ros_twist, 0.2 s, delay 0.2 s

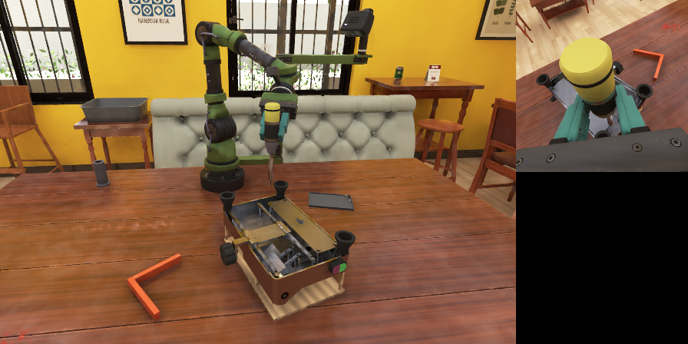R 337 127 298, 76 -31 -58, -38 -93 0, 37. Camera 1075 -5 535, -90 12 -42, 13 99 1

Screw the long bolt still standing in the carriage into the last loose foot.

twist: {linear: {x: -0.029, y: 0.045, z: -0.005}, angular: {x: -0.01, y: -0.03, z: -0.18}}
gripper: {position: 0.028}
